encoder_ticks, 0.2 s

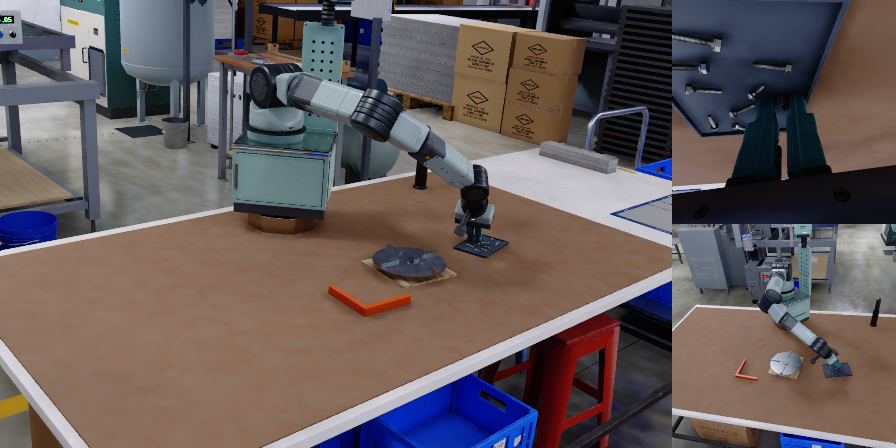R joints -42 87 56 81 -40 37 -72, 22 533 21, -55 17 -82, -29 -96 0, 12. Camera 1976 261 739, -94 -5 -35, -8 99 7
1565,3040,2681,2970,1597,2468,1224,12

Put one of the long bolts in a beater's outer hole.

1565,3040,2681,2970,1597,2468,1225,0
